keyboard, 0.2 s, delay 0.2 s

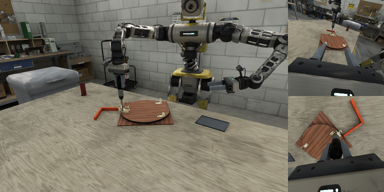R -145 295 913, 0 100 0, -87 0 49, 31. L 342 301 857, -97 15 19, 19 0 98, 60. Base. Camera 481, -1 37 93, 100 4 0

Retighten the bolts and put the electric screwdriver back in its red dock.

R> f1 x10
